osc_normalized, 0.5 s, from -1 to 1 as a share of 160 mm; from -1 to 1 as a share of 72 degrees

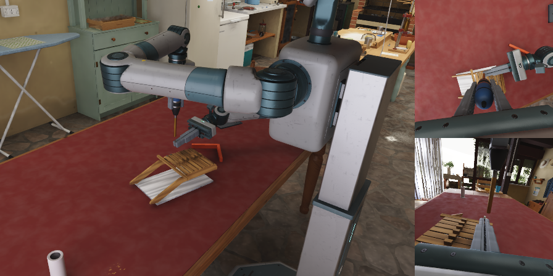R 535 34 888, 17 96 -21, 98 -17 -1, 2. L 543 40 1058, 1 0 -100, -34 -94 0, 36. Camera -262 1065 1594, 48 -75 -46, -82 -56 6

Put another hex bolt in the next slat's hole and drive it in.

[0.000, 0.000, 0.000, 0.000, 0.000, 0.000, 1.00, -0.041, 0.034, -0.086, 0.000, 0.000, 0.000, 1.00]
